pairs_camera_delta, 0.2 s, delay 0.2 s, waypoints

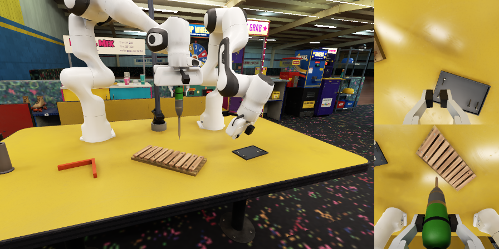R -34 -132 784, -1 95 32, -95 9 -29, 36. L 226 52 852, -27 81 51, 68 -21 70, 11. Camera 401, 1 -95 -30

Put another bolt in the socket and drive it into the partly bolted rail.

R: position x=-60 y=+28 z=+13 rotation rx=+0.3 ry=-0.1 rz=+0.9 grip=-36 | L: position x=+13 y=+20 z=+6 rotation rx=-14.8 ry=+20.2 rz=-5.7
